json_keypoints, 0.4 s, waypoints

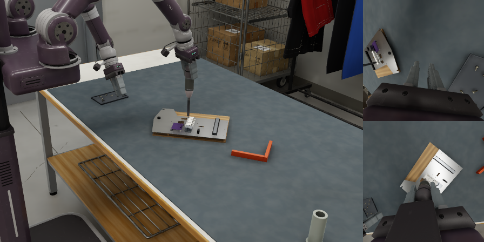R 594 -188 221, 25 0 -97, 1 -100 0, 36. L 435 102 75, 4 -50 -86, -11 86 -50, 24. Base. Camera -435 -1485 845, 54 71 -45, 80 -60 2
{"right": {"points": [563.5, -188.5, 337.4, 593.7, -160.4, 221.3, 594.1, -216.6, 221.4]}, "left": {"points": [429.8, 162.5, 178.8, 432.5, 121.3, 64.0, 437.3, 83.4, 86.3]}, "base": [0.0, 0.0, 0.000]}

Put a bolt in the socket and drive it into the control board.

{"right": {"points": [561.6, -186.7, 337.6, 592.3, -164.1, 221.4, 592.6, -210.8, 221.8]}, "left": {"points": [431.6, 176.6, 184.5, 441.9, 146.4, 66.7, 425.9, 108.7, 83.3]}, "base": [0.0, 0.2, 0.000]}
